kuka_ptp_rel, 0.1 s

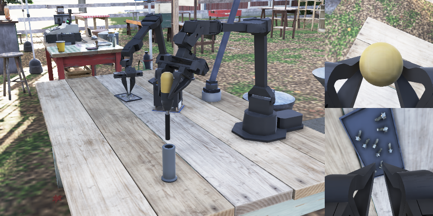R joints 40 21 96 -1 64 137, 389 -198 47, 0 -2 -100, -99 12 0, 12. L joints -21 9 77 1 62 0, 539 654 267, 50 18 -85, 36 -93 1, 35. Camera 897 1484 525, -36 -88 -31, -92 39 -2

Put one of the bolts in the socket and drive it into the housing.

R: PTP_REL {A1 0.30, A2 0.32, A3 0.24, A4 -0.01, A5 -0.37, A6 5.59}
R: GRIP(14.4)
L: GRIP(25.4)
